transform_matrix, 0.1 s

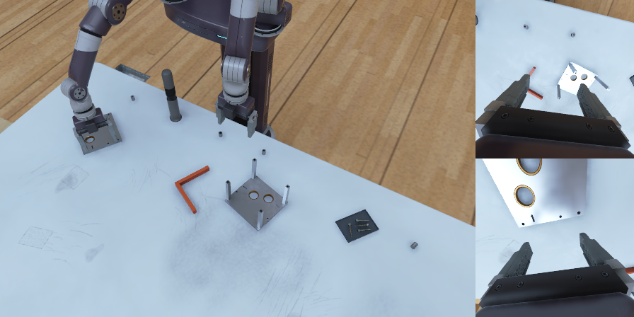R 614 -167 824, 10 17 -98, -83 56 1, 94. L 434 289 1000, 0 0 -100, 0 100 0, 94. Base. Camera 1066 669 1863, -50 -30 -81, -50 86 0
right matrix: -0.548 -0.830 0.099 0.614 -0.813 0.557 0.170 -0.167 -0.197 0.013 -0.980 0.824; gripper: 0.094
left matrix: -1.000 -0.005 -0.003 0.434 -0.005 1.000 -0.005 0.289 0.003 -0.005 -1.000 1.000; gripper: 0.094
base: 0.000 0.000 0.000

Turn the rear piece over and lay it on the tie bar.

right matrix: -0.541 -0.835 0.096 0.614 -0.818 0.550 0.171 -0.167 -0.196 0.014 -0.981 0.824
